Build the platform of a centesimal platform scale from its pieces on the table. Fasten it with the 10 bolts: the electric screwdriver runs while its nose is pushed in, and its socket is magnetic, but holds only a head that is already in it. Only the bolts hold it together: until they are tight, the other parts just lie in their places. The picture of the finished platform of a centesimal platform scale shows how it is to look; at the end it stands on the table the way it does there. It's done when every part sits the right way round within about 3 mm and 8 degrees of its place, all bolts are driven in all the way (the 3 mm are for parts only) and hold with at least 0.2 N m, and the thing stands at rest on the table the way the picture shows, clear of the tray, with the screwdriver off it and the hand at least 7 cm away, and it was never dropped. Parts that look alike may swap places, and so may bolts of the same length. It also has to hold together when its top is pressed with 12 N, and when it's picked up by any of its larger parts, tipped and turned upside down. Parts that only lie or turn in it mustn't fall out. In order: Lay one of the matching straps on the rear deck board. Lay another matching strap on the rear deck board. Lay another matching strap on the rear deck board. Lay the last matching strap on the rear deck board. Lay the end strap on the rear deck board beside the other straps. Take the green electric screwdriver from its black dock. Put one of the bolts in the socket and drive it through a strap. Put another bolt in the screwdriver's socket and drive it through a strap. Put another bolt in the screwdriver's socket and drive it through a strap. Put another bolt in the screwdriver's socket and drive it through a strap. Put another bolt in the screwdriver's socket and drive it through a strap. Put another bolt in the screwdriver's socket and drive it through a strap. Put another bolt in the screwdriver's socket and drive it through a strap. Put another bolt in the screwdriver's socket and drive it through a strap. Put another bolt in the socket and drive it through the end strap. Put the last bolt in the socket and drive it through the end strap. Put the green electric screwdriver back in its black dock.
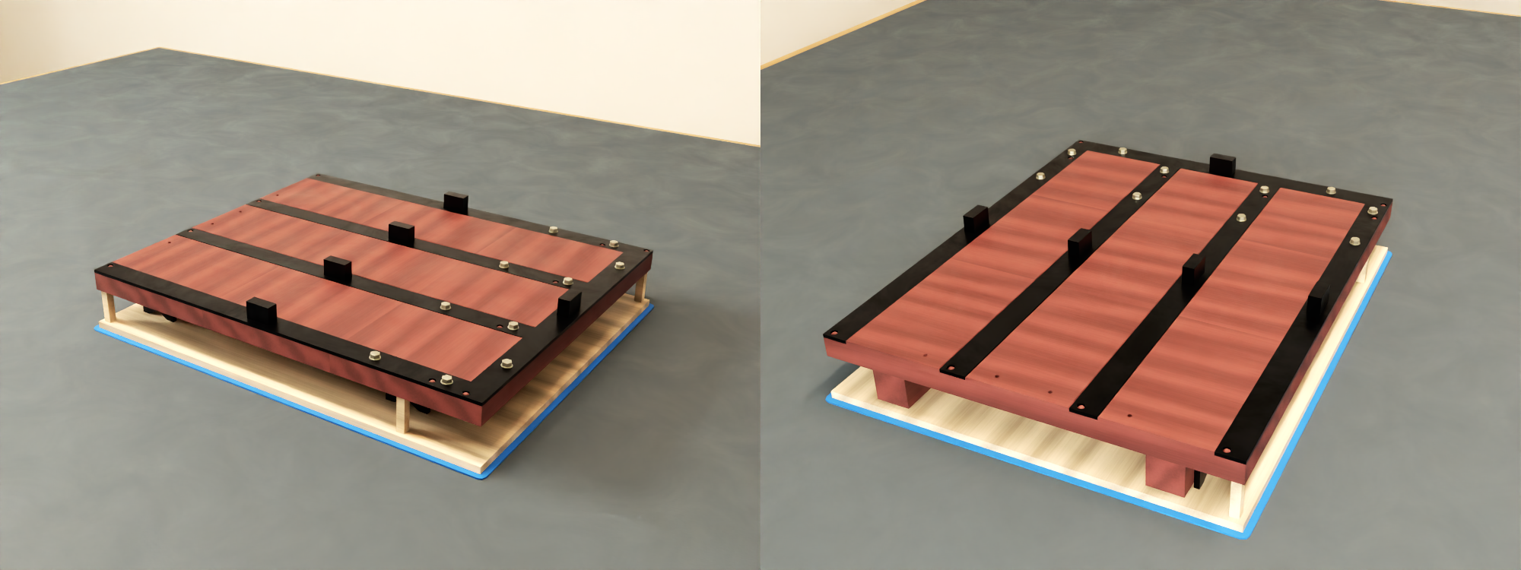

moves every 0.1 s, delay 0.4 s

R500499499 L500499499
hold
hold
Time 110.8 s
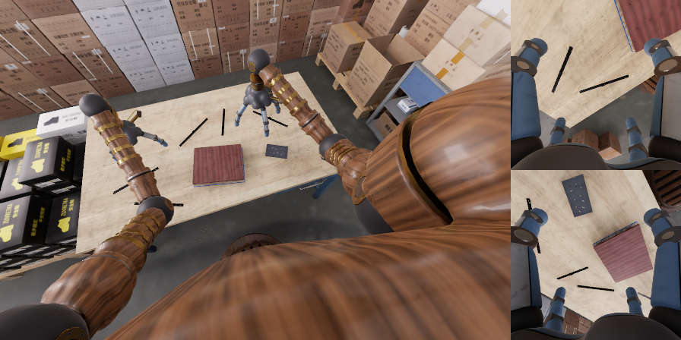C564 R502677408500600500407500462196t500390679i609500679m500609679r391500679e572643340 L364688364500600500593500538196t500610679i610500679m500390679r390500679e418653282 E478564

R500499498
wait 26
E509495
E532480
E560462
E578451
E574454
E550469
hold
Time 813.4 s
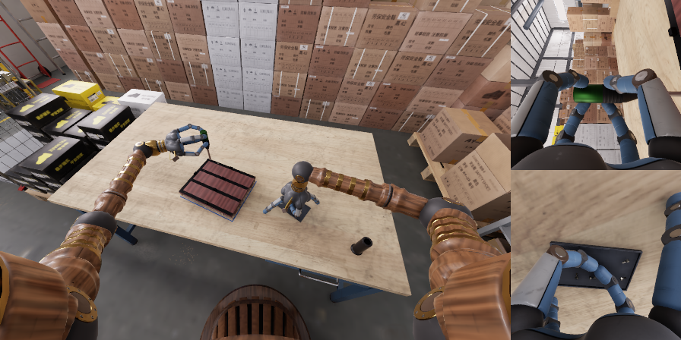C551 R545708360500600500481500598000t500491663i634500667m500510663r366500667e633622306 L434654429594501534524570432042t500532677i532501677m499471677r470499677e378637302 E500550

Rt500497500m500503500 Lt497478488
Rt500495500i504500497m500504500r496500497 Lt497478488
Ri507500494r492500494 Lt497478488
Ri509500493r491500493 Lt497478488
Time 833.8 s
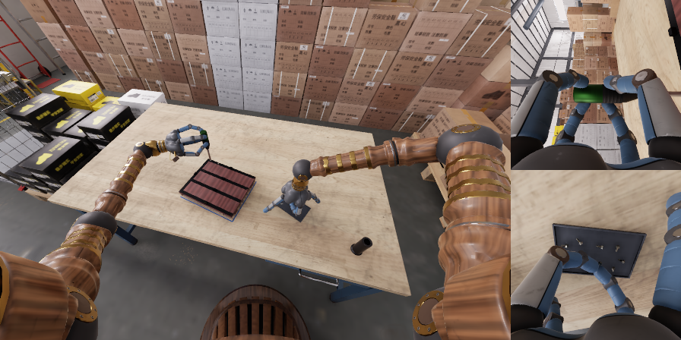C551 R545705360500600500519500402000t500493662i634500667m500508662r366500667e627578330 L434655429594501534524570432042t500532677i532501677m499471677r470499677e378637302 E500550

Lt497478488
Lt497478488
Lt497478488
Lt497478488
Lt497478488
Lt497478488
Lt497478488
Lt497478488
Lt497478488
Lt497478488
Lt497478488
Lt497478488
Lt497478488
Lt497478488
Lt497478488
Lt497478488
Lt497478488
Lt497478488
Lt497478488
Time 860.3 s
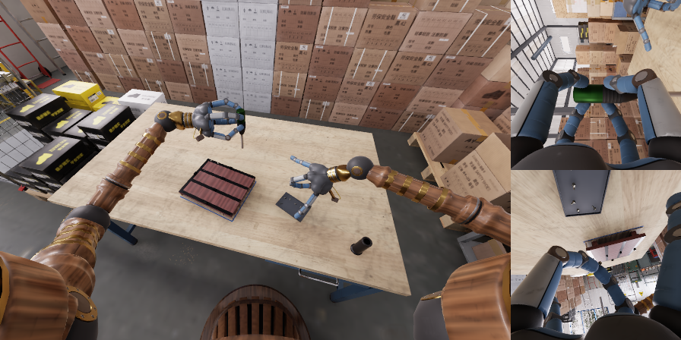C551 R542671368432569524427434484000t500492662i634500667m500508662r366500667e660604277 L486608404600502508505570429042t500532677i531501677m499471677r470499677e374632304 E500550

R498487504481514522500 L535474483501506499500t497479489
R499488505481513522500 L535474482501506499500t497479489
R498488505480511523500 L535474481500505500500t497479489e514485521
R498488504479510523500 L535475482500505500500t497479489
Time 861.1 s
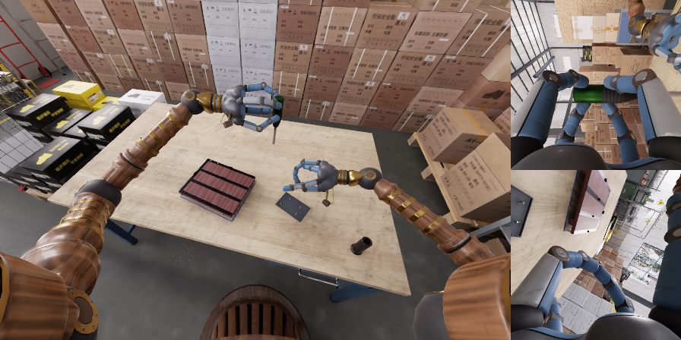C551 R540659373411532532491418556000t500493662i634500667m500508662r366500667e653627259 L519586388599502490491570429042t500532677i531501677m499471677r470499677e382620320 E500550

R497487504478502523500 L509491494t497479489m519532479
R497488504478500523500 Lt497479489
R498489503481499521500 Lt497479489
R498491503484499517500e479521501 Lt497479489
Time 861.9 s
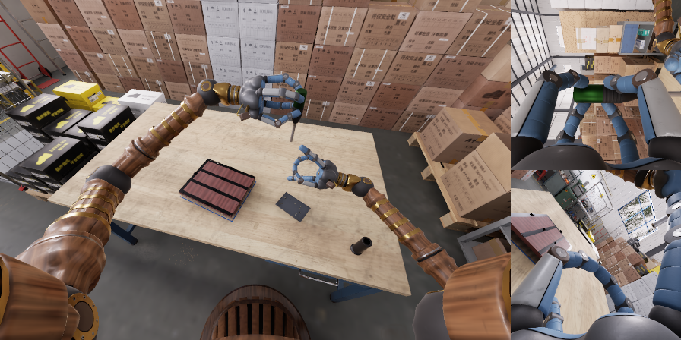C551 R539647378406490533535482592000t500493662i634500667m500508662r366500667e640644256 L532577381599501483487570430042t500532677i531501677m499471677r470499677e389614329 E500550

Re495504502 Lt497479489
Lt497479489
Lt497479489
Lt497479489
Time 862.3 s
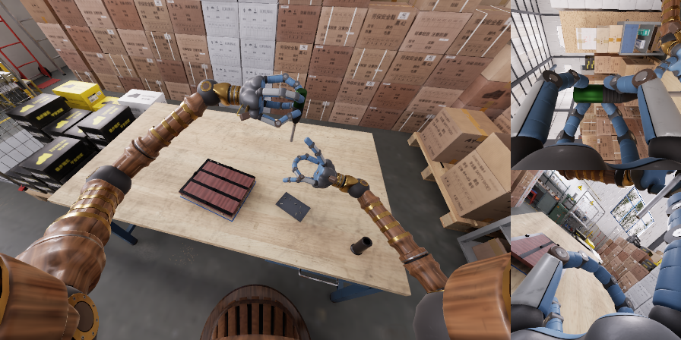C551 R539644379408481533534500594000t500493662i634500667m500508662r366500667e632652255 L532577381599501483487570430042t500532677i531501677m499471677r470499677e390614329 E500550

Lt497479489
Lt497479489
Lt497479489
Lt497479489
Lt497479489
Lt497479489
Lt497479489
Lt497479489
Lt497479489
Lt497479489
Lt497479489
Lt497479489
Lt497479489
Lt497479489
Lt497479489
Lt497479489
Lt497479489
Lt497479489
Lt497479489
Lt497479489
Lt497479489r532519480
Lt497479489
Lt497479489
Lt497479489
Lt497479489
Lt497479489
Lt497478489
Lt497478489
Lt497479489
Lt497478488
Lt497478488
Lt497478488
Lt497478488
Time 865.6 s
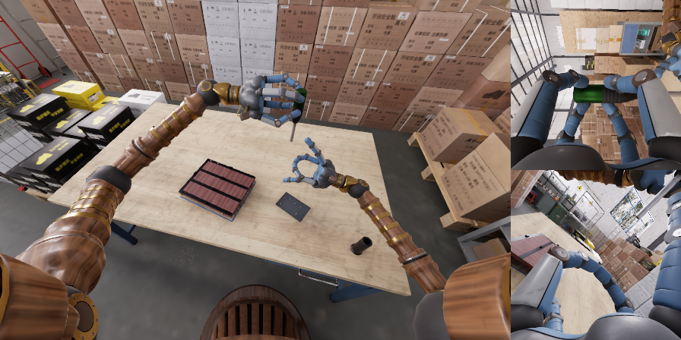C551 R539644378408481533534500594000t500493662i634500667m500508662r366500667e631653254 L532577381599501483487570430042t500532677i531501677m499471677r470499677e389614329 E500550

Lt497478488
Lt497478488
Lt497478488
Lt497478488
Lt497478488
Lt497478488
Lt497478488
Lt497478488
Lt497478488
Lt497478488
Lt497478488
Lt497478488
Lt497478488
Lt497478488
Rt500501499 Lt497478488
Lt497478488
Lt497478488
Lt497478488
Lt497478488
Lt497478488
Lt497478488
Lt497478488
Lt497478488
Lt497478488
Lt497478488
Lt497478488
Lt497478488
Lt497478488
Lt497478488
Lt497478488
L500501498500502500500t497478488
L501504498500505500500t497478488
L503507499500509500500t497478488
L503509499500511500500t497478488
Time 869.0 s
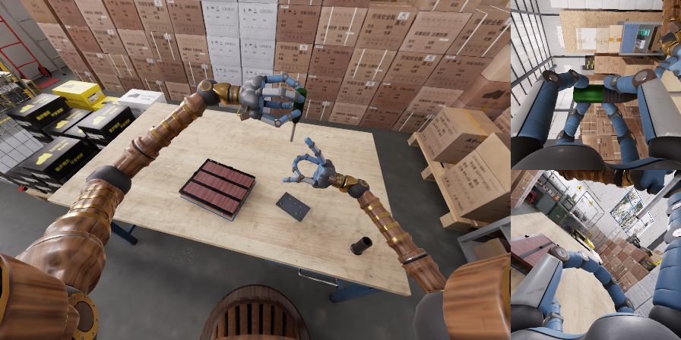C551 R539644378408481533534500594000t500493662i634500667m500508662r366500667e631653254 L532577381599501483487570430042t500532677i531501677m499471677r470499677e389614329 E500550

L504510499500512500500t497478488e522496512
L504510499501512500500t497478488
L503510499501512500500t497478488
L503510499500512500500t497478488
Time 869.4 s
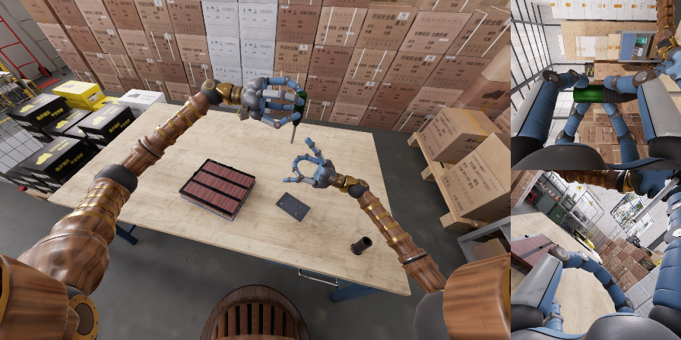C551 R539644379408481534534500594000t500493662i634500667m500508662r366500667e631653254 L533581381596501471478570432042t500532677i531501677m499471677r470499677e396615331 E500550

L503511499500513500500t497478488
L504511499500513500500t497478488
L505512499500512500500t497478488
L505513498500512500500t497478488e535496510
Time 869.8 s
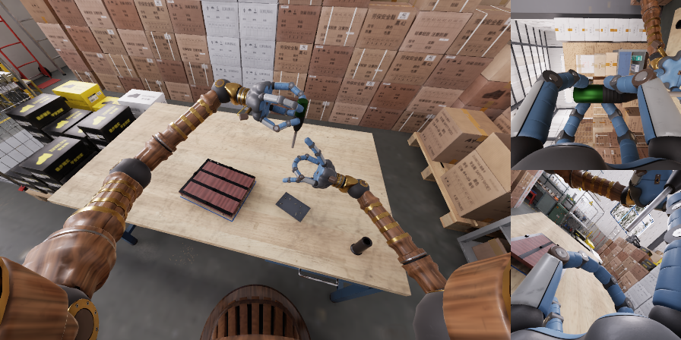C551 R539645378408481533534500594000t500493662i634500667m500508662r366500667e631653254 L535586380589501454466570437042t500532677i531501677m499471677r470499677e406613337 E500550

L506515497500510500500t497478488
L507516496500508500500t497478488
L506515496501506501500t497478488
L504513496t497478488
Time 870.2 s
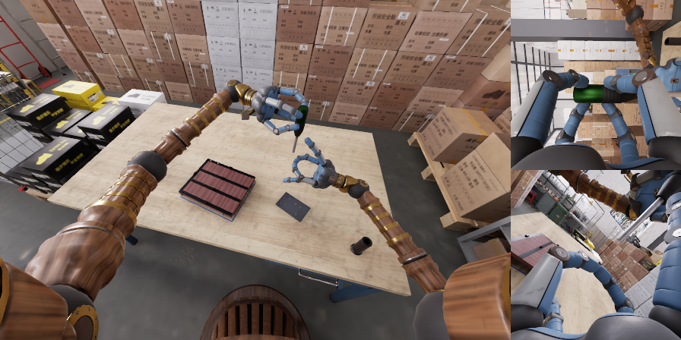C551 R539644378408481533534500594000t500493662i634500667m500508662r366500667e631653254 L536592380578501438455570444042t500532677i531501677m499471677r470499677e419610341 E500550

R499499499 L502507496t497478488
L500502497500500500500t497478488
Lt497478488
Lt497478488
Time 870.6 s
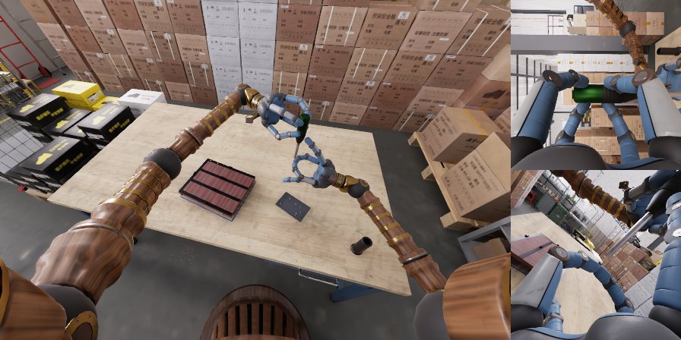C551 R538644378408481533534500594000t500493662i634500667m500508662r366500667e631653254 L539598379572501431450570449042t500532677i531501677m499471677r470499677e426610343 E500550

R499498499 Lt497478489
Lt497478489
Lt497478488
Lt497478488
R498499499 Lt497478488
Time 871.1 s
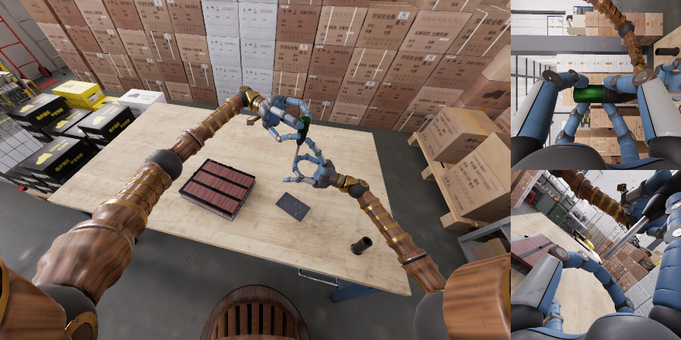C551 R539644378408480533534500594000t500493662i634500667m500508662r366500667e630653254 L539599379572502431450570449042t500532677i531501677m499471677r470499677e427611343 E500550

Lt497478488
Lt497478488
Lt497478488
Lt497478488
Lt497478488
Lt497478488
Lt497478488
Lt497478488
Lt497478488
Lt497478488
Lt497478488
Lt497478488
Lt497478489
Lt497478489
Lt497478488
Lt497478488
Lt497478488
Lt497478488
Lt497478488
Lt497478488
Lt497478488
Lt497478488
Lt497478488
Lt497478488
Lt497478488
Lt497478488
Lt497478488
Lt497478488
Lt497478488
Lt497478488
Lt497478488
Lt497478488
Lt497478488
Lt497478488
Lt497478488
Lt497478488
Lt497478488
Lt497478488
Lt497478488
Lt497478488m519532480
Lt497478488
Lt497478488
Lt497478488
Lt497478488
Lt497478488
Lt497478488
Lt497478488
Lt497478488
Lt497478488
Lt497478488
Lt497478488
Lt497478488
Lt497478488
Lt497478488
Lt497478488
Lt497478488
Lt497478488
Lt497478488
Lt497478488
Lt497478488
Lt497478488
Lt497478488
Lt497478488
Lt497478488
R499497499 Lt497478488
R499496499 Lt497478488
R499495498 Lt497478488
R499494499 Lt497478488
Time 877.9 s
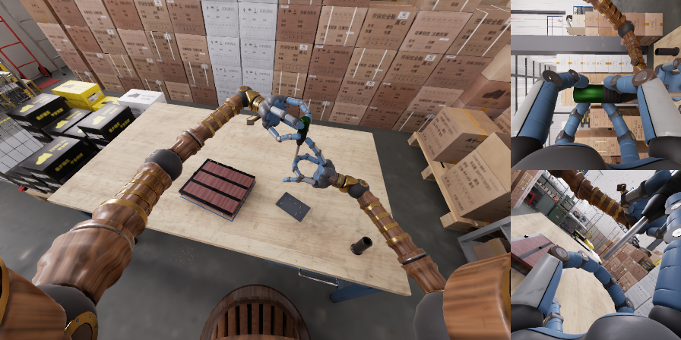C551 R539644378408480533534500594000t500493662i634500667m500508662r366500667e630653254 L539599379572502431450570449042t500532677i531501677m499471677r470499677e427611343 E500550

R499495499 Lt497478488
R499497499 Lt497478488
R499497499 Lt497478488
Lt497478488
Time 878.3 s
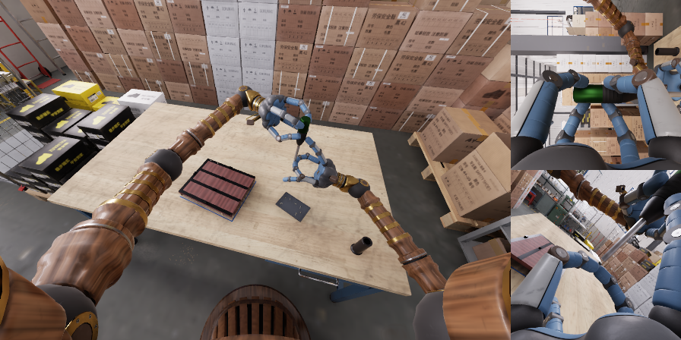C551 R539643378408480533534500594000t500493662i633500668m500508662r366500667e631653254 L539599379572502431450570449042t500532677i531501677m499471677r470499677e427611343 E500550

Lt497478488
R499498499 Lt497478488
R498498499 Lt497478488
R498498498 Lt497478488
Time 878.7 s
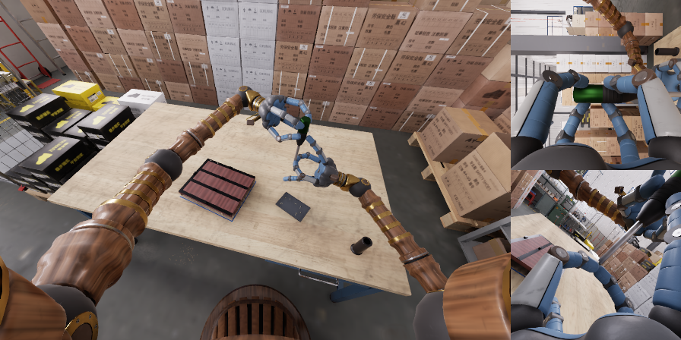C551 R539642378408480533534500594000t500493662i634500667m500508662r366500667e631652254 L540599379572502431450570449042t500532677i531501677m499471677r470499677e427611343 E500550

Lt497478488
R500499499m500499500 Lt497478488
R500499500 Lt497478488
R497498500 Lt497478488
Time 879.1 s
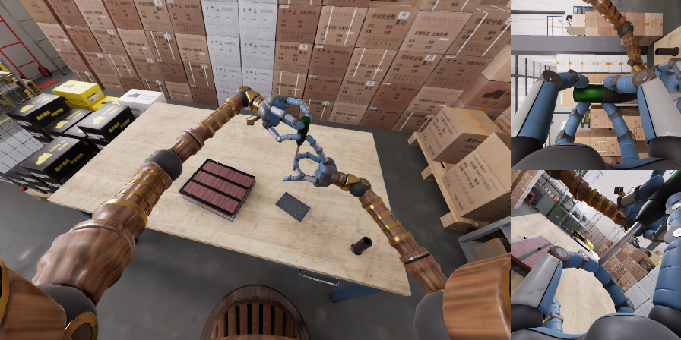C551 R539642378408480533534500594000t500493662i634500667m500508662r366500667e631652254 L539599379572502431450570449042t500532677i531501677m499471677r470499677e427611343 E500550

R497498499 Lt497478488
R499498497 Lt497478488
R500498497 Lt497478488
R500498499 Lt497478488
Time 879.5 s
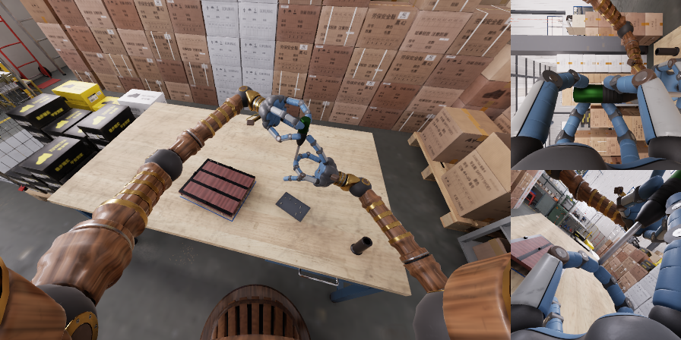C551 R539641378408481533534500594000t500492662i634500667m500508662r366500667e631652254 L540599379572502431450570449041t500532677i531501677m499471677r470499677e427611343 E500550

Lt497478488
Lt497478488
R499500499 Lt497478488
R499501499 Lt497478488
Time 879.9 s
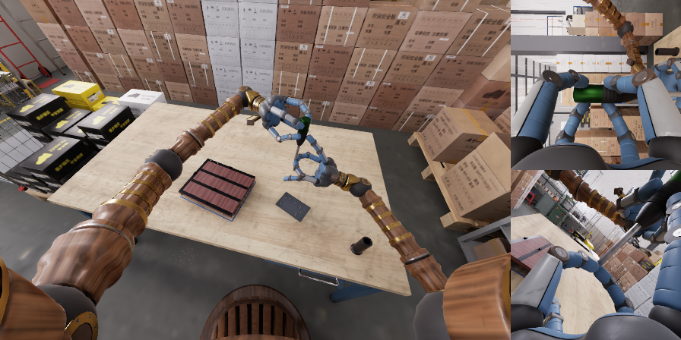C551 R539641378408481533534500594000t500492662i634500667m500508662r366500667e632652254 L540599378572502431450570449041t500532677i531501677m499471677r470499677e427611343 E500550

R499503499 Lt497478488
R499504499 Lt497478488
R499505499 Lt497478488
R499506499t500501500m500499499 Lt497478488
R499505498e499498504 Lt497478488
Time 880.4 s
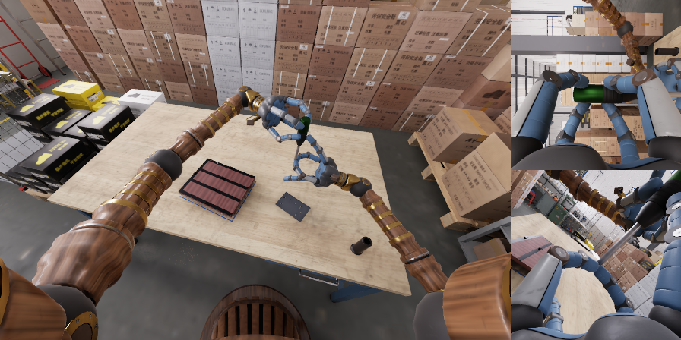C551 R539641378408481533534500594000t500492662i634500666m500508662r366500667e632652254 L540599379572502431450570449041t500532677i531501677m499471677r470499677e427611343 E500550

Lt497478488
R499500499 Lt497478488
Rm500499499 Lt497478488
Lt497478488
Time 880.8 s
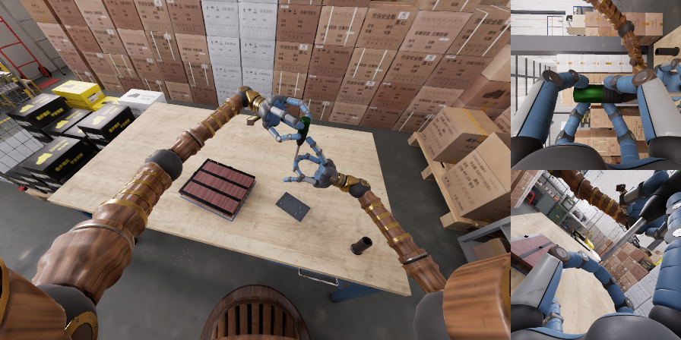C551 R539644378408481533534500594000t500493662i635500666m500508662r366500667e630653254 L540599378572502431450570449041t500532677i531501677m499471677r470499677e427611343 E500550

Lt497478488
Lt497478488
Lt497478488
Lt497478488
Lt497478488
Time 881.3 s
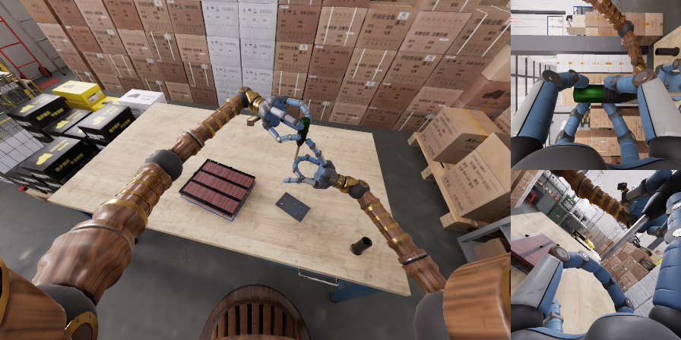C551 R539645378408481533534500594000t500493662i635500666m500507662r366500667e631653254 L540600378572502431450570449041t500532677i531501677m499471677r470499677e427611342 E500550

Lt497478488
Lt497478488
Lt497478488i468481480
Lt497478488
Lt497478488
Lt497478488
Lt497478488
Lt497478488
Lt497478488
Lt497478488
Lt497478488
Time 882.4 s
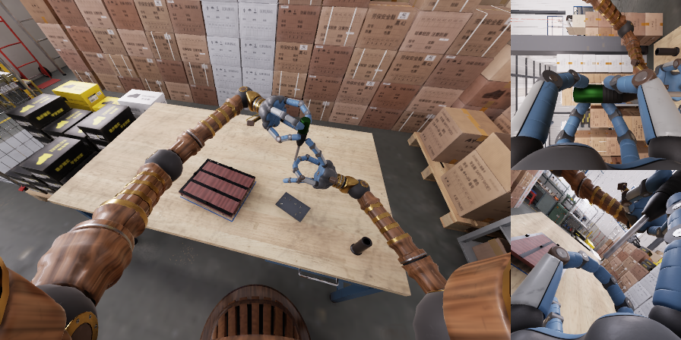C551 R539645378408481533534500594000t500493662i635500666m500507662r366500667e631653254 L540600378572502431450570449041t500532677i531501677m499471677r470499677e427611342 E500550

Lt497478488
Lt497478488
Lt497478488
Lt497478488
Lt497478488
Lt497478488
Lt497478488
Lt497478488
Lt497478488
Lt497478488
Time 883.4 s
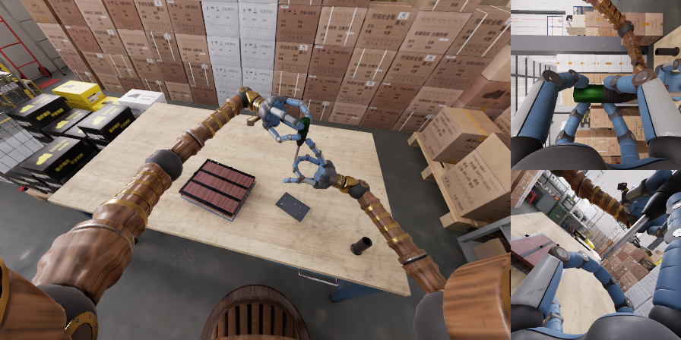C551 R539645378408481533534500594000t500493662i635500666m500507662r366500667e631653254 L540600378572502431450570449041t500532677i531501677m499471677r470499677e427611342 E500550

Lt497478488
Lt497478488
Lt497478488
Lt497478488
Lt497478488
Lt497478488
Lt497478488
Lt497478488
Lt497478488
Lt497478488
Lt497478488
Lt497478488
Lt497478488
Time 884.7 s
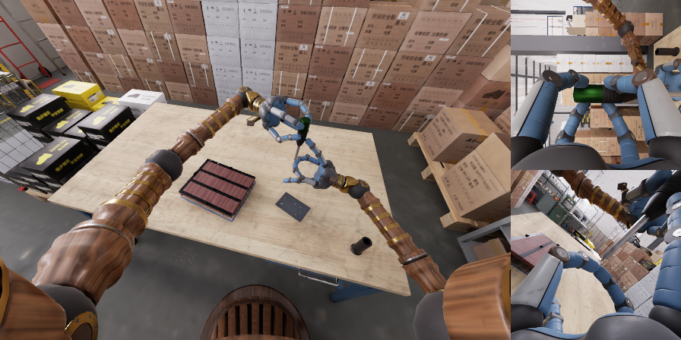C551 R539645378408481533534500594000t500493662i635500666m500507662r366500667e631653254 L540600378572502431450570449041t500532677i531501677m499471677r470499677e427611342 E500550

Lt497478488
Lt497478488
Lt497478488
Lt497478488
Lt497478488
Lt497478488
Lt497478488
Lt497478488
Lt497478488
Lt497478488
Lt497478488
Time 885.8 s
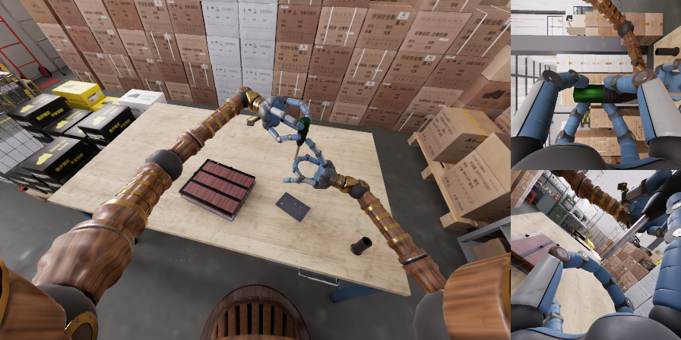C551 R539645378408481533534500594000t500493662i635500666m500507662r366500667e631653254 L540600378572502431450570449041t500532677i531501677m499471677r470499677e427611342 E500550

Lt497478488
Lt497478488
Lt497478488
Lt497478488
Lt497478488
Lt497478488
Lt497478488
Lt497478488
Lt497478488
Lt497478488
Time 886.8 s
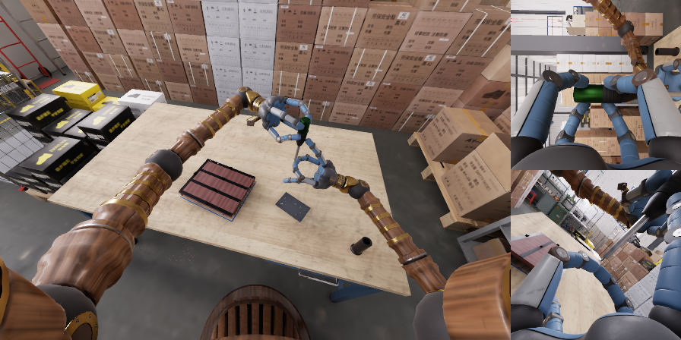C551 R539645378408481533534500594000t500493662i635500666m500507662r366500667e631653254 L540600378572502431450570449041t500532677i531501677m499471677r470499677e427611342 E500550

Lt497478488
Lt497478488
Lt497478488
Lt497478488
Lt497478488
Lt497478488
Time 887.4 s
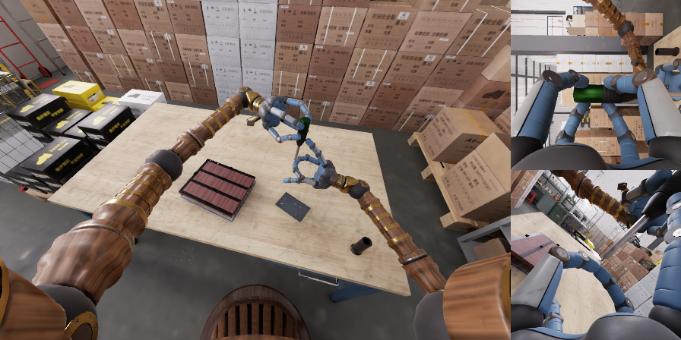C551 R539645378408481533534500594000t500493662i635500666m500507662r366500667e631653254 L540600378572502431450570449041t500532677i531501677m499471677r470499677e427611342 E500550

Lt497478488
Lt497478488
Lt497478488
Lt497478488
Lt497478488
Lt497478488
Lt497478488
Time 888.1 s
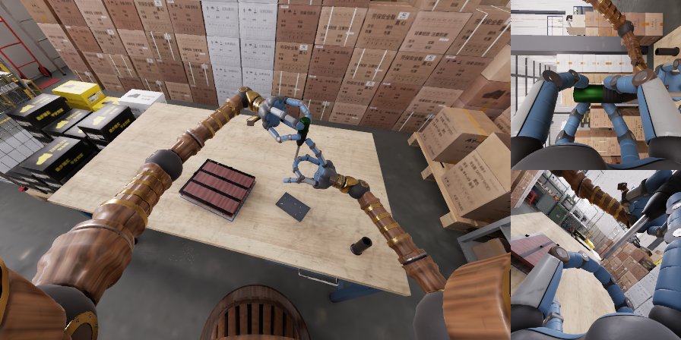C551 R539645378408481533534500594000t500493662i635500666m500507662r366500667e631653254 L540600378572502431450570449041t500532677i531501677m499471677r470499677e427611342 E500550

Lt497478488
Lt497478488
Lt497478488
Lt497478488
Lt497478488
Lt497478488
Lt497478488
Lt497478488
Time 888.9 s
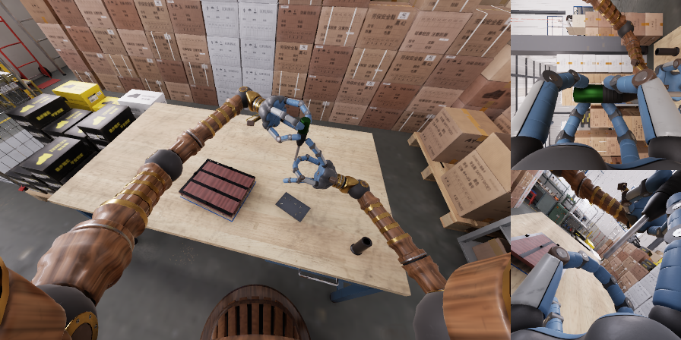C551 R539645378408481533534500594000t500493662i635500666m500507662r366500667e631653254 L540600378572502431450570449041t500532677i531501677m499471677r470499677e427611342 E500550

Lt497478488
Lt497478488
Lt497478488
R502500498t500503498m500496497r495500496 L495499500500499500500t497478488
R511502494501500498500t500508494i498500501m500488491r496500497 L486498503500498500500t497478488
R517506491505501494500t500508493i493500505m500487489r499500499 L475499506500496500500t497478488
R514511492511502485500t500512489i492500505m500481483r501500501 L464504507500493499500t497478488
R507515494517501476500t500511491i492500505m500483485r505500503e521482501 L457511508500492499500t497478488e467514487
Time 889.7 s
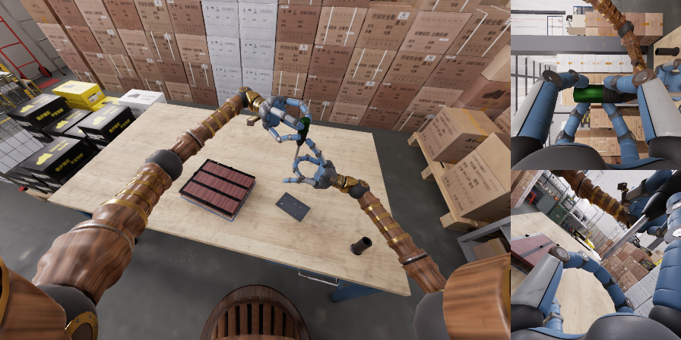C551 R539645378408481533534500594000t500493662i635500666m500507662r366500667e631653254 L540600378572502431450570449041t500532677i531501677m499471677r470499677e427611342 E500550

R500516497519500473500t500512490i492500505m500481483r503500502 L455516509500492500500t497478488
R495517499520499473500r501500500e522477511 L456518508500492500500t497478488
R494516500520497472500t500506494i504500498m500488490r493500495 L457520508500492500500t497478488
R495516500519495472500t500498499i515500490m500499498r489500493 L456520509500492500500t497478488e475512483
